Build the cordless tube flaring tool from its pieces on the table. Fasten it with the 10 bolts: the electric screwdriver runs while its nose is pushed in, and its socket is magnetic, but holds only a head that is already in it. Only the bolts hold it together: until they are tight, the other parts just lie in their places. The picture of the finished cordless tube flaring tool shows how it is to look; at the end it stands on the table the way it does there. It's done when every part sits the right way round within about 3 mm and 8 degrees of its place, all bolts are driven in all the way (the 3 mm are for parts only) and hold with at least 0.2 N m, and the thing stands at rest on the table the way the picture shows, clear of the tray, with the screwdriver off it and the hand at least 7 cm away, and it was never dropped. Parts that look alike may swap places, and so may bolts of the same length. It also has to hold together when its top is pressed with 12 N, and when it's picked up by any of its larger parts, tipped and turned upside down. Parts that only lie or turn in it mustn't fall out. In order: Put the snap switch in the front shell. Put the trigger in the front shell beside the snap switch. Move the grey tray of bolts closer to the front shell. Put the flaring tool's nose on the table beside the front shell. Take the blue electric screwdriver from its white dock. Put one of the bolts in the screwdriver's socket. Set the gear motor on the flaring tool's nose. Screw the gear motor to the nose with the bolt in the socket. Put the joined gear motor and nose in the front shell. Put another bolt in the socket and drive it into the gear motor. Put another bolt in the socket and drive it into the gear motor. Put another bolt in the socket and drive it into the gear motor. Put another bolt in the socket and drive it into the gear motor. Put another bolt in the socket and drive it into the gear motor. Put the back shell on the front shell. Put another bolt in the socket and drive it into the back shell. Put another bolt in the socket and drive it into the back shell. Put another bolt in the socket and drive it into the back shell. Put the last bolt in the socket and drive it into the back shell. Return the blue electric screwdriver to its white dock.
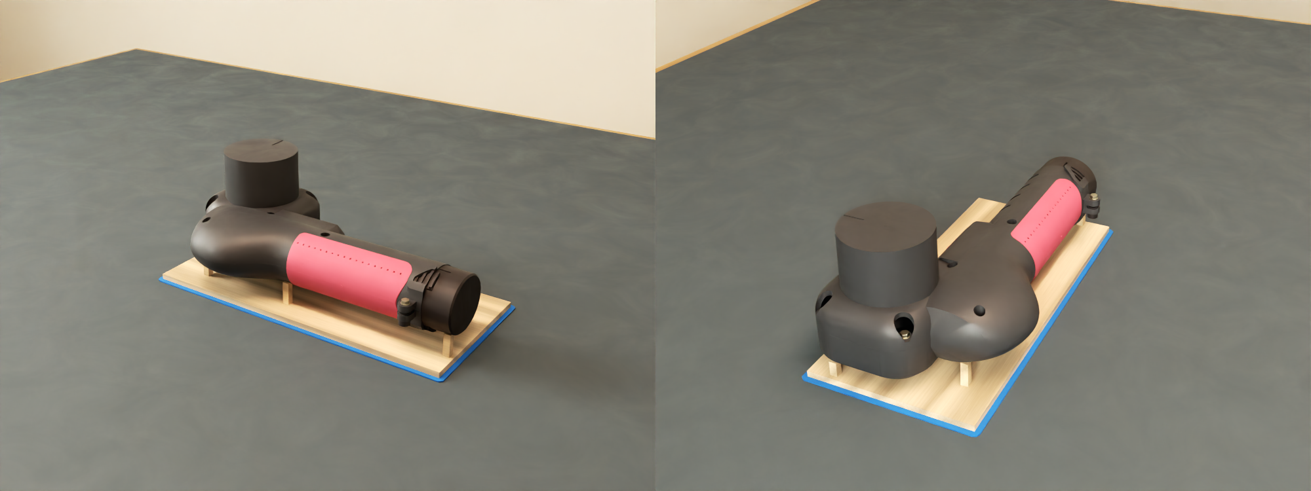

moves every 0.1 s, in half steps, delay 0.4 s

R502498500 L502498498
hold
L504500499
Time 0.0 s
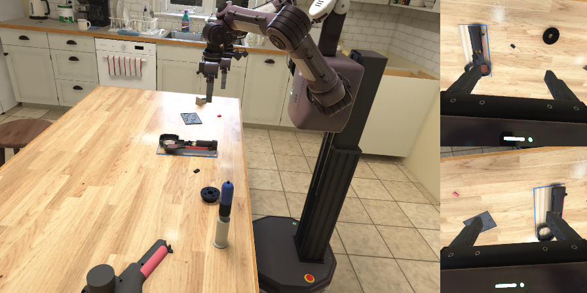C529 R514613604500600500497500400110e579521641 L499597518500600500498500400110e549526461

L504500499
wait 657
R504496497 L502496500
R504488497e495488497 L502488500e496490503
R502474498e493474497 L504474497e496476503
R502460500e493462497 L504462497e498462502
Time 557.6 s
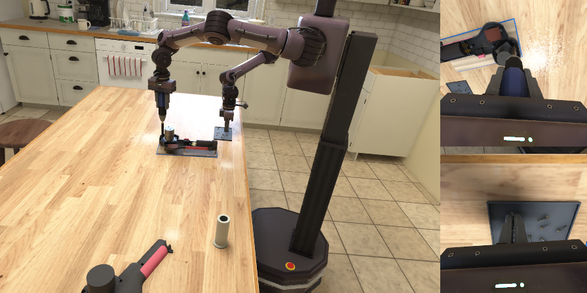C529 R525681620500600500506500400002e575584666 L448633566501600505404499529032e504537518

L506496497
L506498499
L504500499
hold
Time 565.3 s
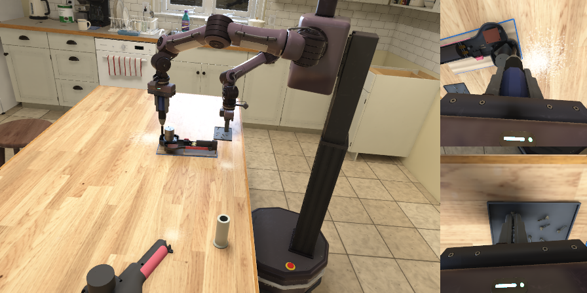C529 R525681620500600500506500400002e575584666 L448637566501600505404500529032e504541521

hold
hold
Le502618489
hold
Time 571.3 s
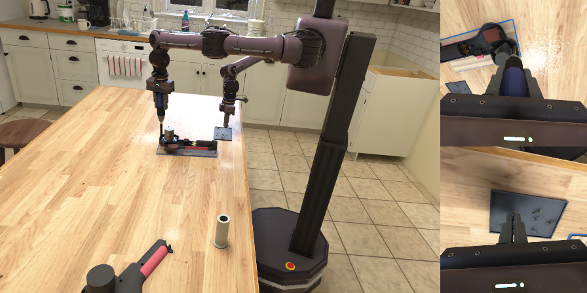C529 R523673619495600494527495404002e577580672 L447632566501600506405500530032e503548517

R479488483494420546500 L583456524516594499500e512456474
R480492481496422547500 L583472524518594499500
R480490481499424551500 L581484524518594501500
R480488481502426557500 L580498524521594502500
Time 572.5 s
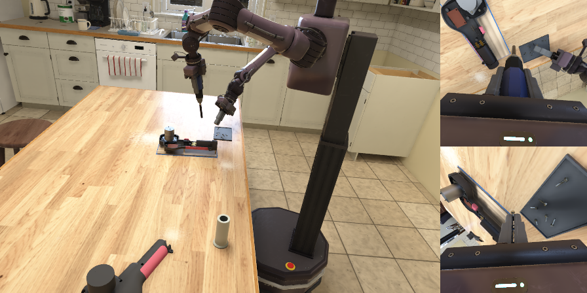C529 R510666606459571443560569541002e589572682 L488614578521596519546474585032e507525501

R483484483521460582500
R483484485523466583500
R483486485523470583500 L502498498
R483484485525476585500
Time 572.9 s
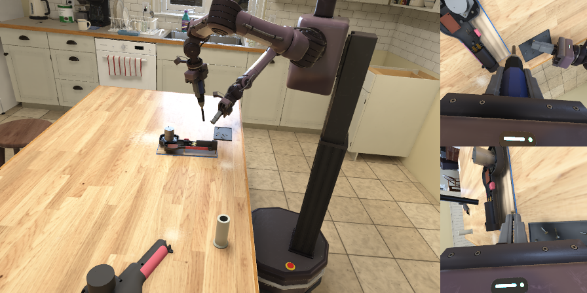C529 R505663603450552431495578563002e588575681 L489618579521596519550473582032e507526501

R480486479524482579500
R473494464516488558500
R467500451510494535500
R470502457505498515500
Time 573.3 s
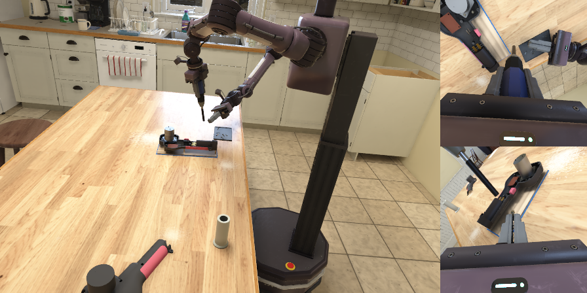C529 R501660599444530423436543564002e585580676 L489618578521596519550473582032e507526501

R479502471
R491502485
hold
hold
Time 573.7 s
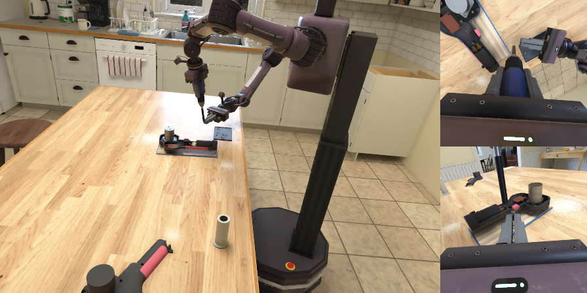C529 R495659592442514420419502559002e580588667 L489618578521596519550473582032e507526501

hold
hold
hold
hold
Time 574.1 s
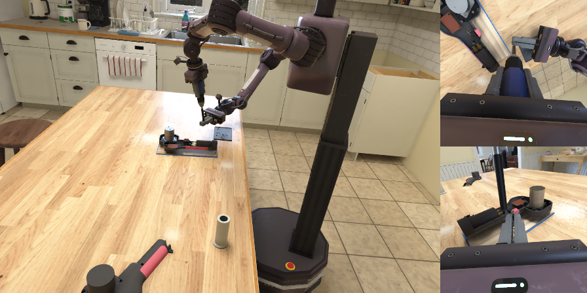C529 R491659588441514420419500559002e578590664 L489618578521596519550473582032e507526501

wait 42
L502496500
L494498503
L487500506502502500500
L487502506
L492504503500500500500
R504496499 L498504500
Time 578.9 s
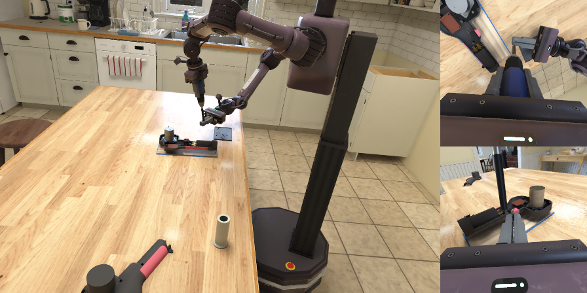C529 R492659588441514420419500559002e578590664 L489618578521596519550473582032e507526501

R504496499 L502502500
L502500500
L502500502
L504500501
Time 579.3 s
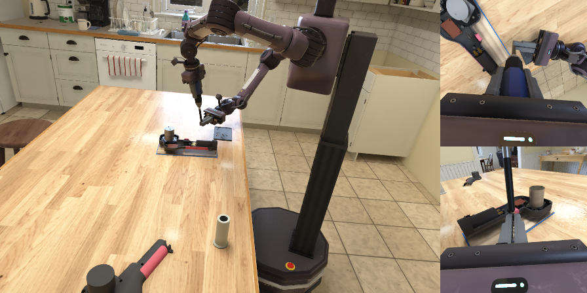C529 R492659588441514420419500559002e578590664 L486620580522596519551472582032e506527503

L508502501
L506500501
L503500504
L504502501
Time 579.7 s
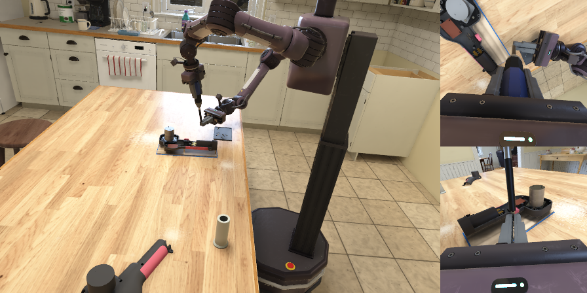C529 R492660588441515420420500559002e578589664 L486620580522596519550472582032e506527504

L506502501
L506500501
L507500503
L512498510493500505500
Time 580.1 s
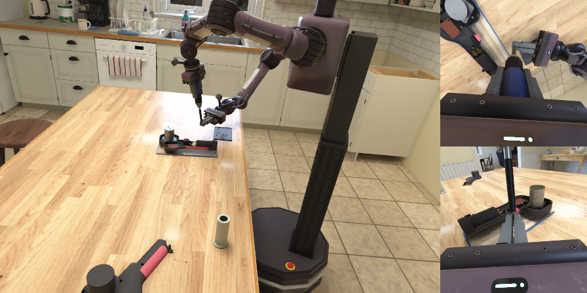C529 R492660588441515420420500559002e578589664 L486620580522596519551472582032e506527504

L518494519486496511500
L521494525479472510500
L521496525477444506500
L520498523479430508500
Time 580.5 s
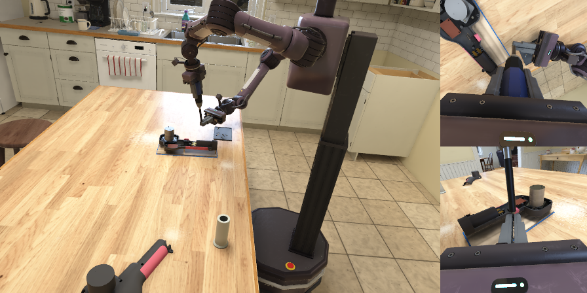C529 R492660588441515420419500559002e578589664 L486620581521596518551474582032e506527504

L520500521481428509500
L514500512487428506500e499508531
L507500505496428503500e502498510
L502502500500428500500
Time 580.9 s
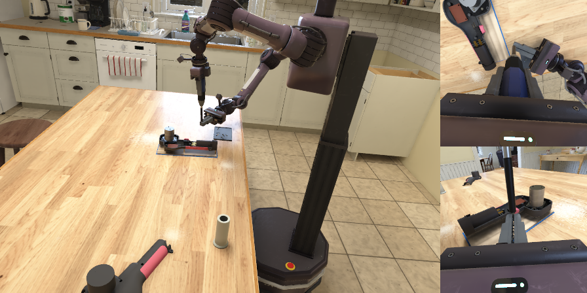C529 R492659588441515420420500559001e578589664 L490619585513599507533489594032e506526514

L500500498502428500500e497514492
Re494502491 L500502498502428500500
L502500498500428500500e497510492
L502500498500428502500e499502496
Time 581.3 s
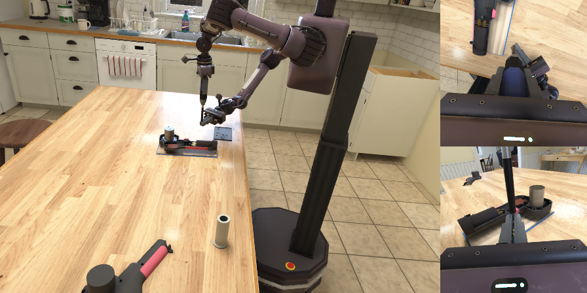C529 R492660588441514420419500559001e578589664 L492619589506600502472499596032e506526519

L504502497500428502500
L502500500500428500500
L502502500500434500500e498506502
Le503486508
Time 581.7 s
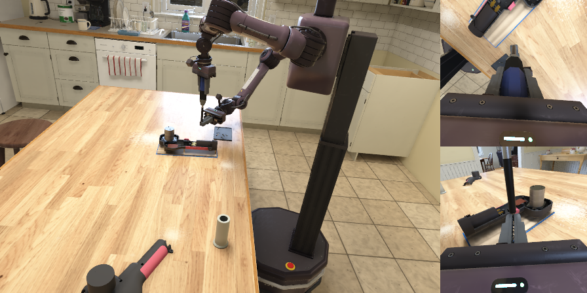C529 R492660588441515420419500559002e577589664 L492619589504600505426500567032e505528516

L502502498500502502500
L504500497500512502500
L502500498
hold
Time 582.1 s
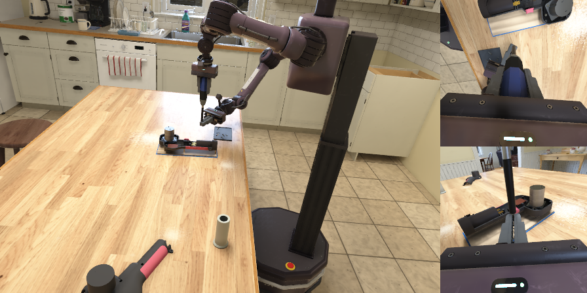C529 R492660588441515420419500559002e577589664 L492619589501600507403500524032e505529515

L502502498500502500500
hold
hold
hold
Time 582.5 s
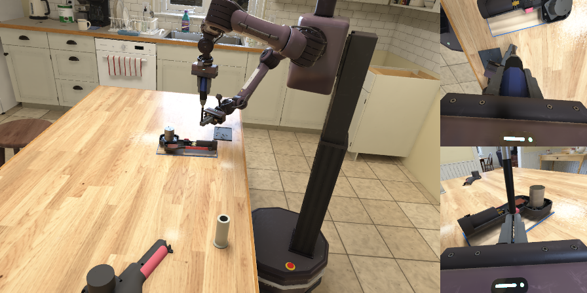C529 R492660588441515420420500559002e577589664 L492619589501600507404500528032e505527515

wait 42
L502500498
L502496500
L502494500500510502500
L502498498500536502500
L502500498500558500500e504486513
L504500497500566500500
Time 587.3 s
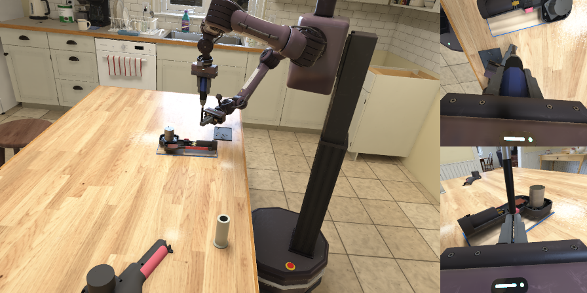C529 R492660588441515420419500559002e577589664 L492619589502600507404500529032e505527515

L506500497500568502500
L504502499500568502500
L504502499500568500500e507484527
L502500500500568500500
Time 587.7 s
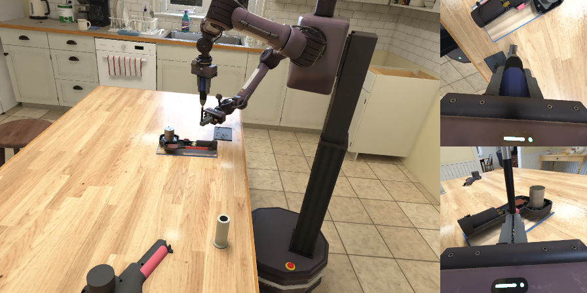C529 R492659588441514420420500559001e577589664 L492619589504600506418500557032e506525516

L502500500500568502500
L502500498500568502500
L501500496500568500500
L501500496500568500500
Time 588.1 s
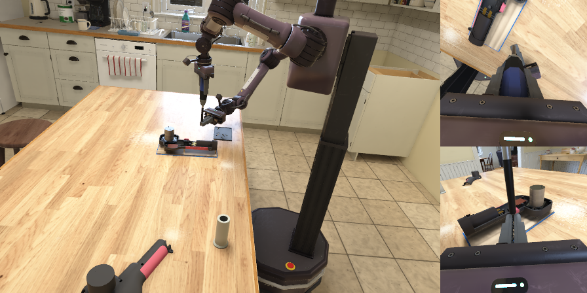C529 R492660588441515420420500559001e577589664 L492619589506600504458499591032e507522519

L504498497500566502500e513482526
L504498499500566502500
L504498499500554500500e503504516
L502498500500518500500
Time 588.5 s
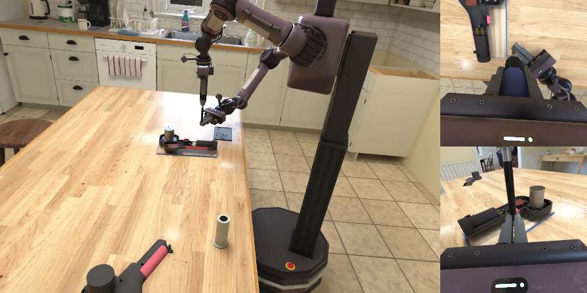C529 R492659588441514420419500559002e577589663 L492619588507600500509499600032e509518522

L502500498500490500500
hold
hold
R502496500498500502500
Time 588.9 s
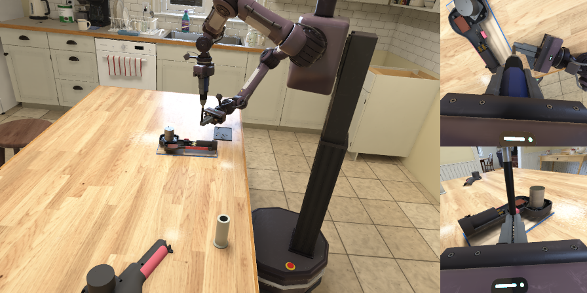C529 R492659588441514420420500559001e577589664 L492619589506600497549499587032e511515526

R502496500
hold
hold
hold
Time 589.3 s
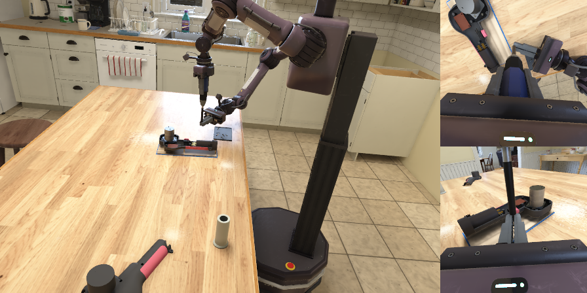C529 R492659588441514420419500559002e577589664 L492620588506600498544499590032e510516525

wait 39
R502498498500500500515
R502498498500500500508
hold
hold
R504498499
hold
L502490498
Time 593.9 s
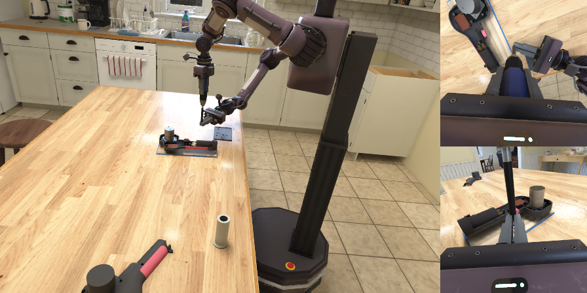C529 R492659588441514420419500559002e577590663 L492620588506600498544499590032e511516525

L502480498
L502470500
L502468500
L502474500
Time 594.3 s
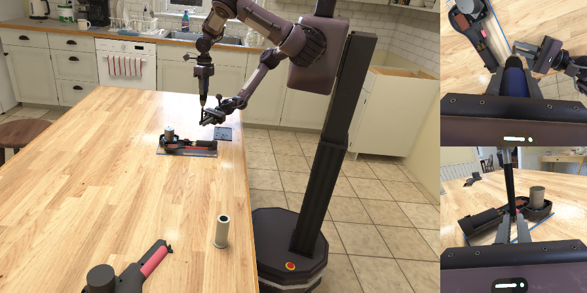C529 R492659588441514420419500559010e577590664 L492620588506600498544499590032e510516525

hold
hold
hold
hold
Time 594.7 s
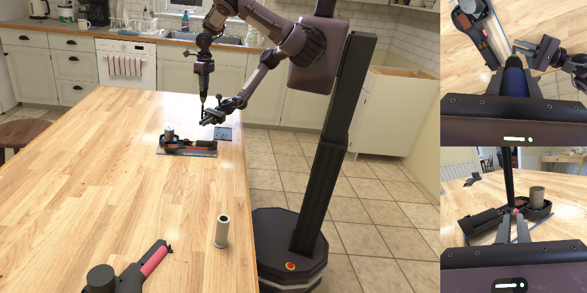C529 R492659588441514420419500559010e577590664 L492615589506600498544499590032e511514524

L504496497
hold
hold
hold
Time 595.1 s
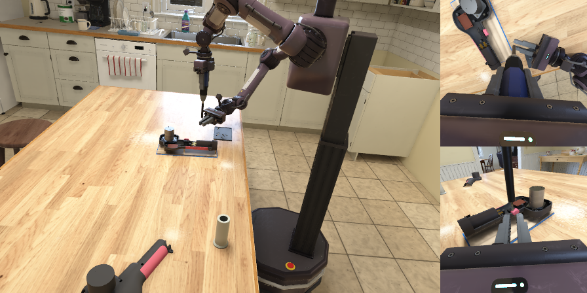C529 R492659588441514420419500559010e577590664 L492614589506600498544499590032e512513524

hold
hold
hold
hold
hold
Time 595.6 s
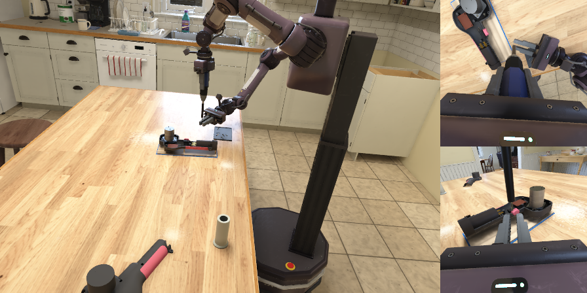C529 R492659588441514420419500559010e577590664 L492614588506600498544499590032e512513524

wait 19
L502496498
R510498508 L492498487
R520496521499502496500 L477502476
R521498529497506472500 L458506461
R519502529492510445500 L443510445e485526472
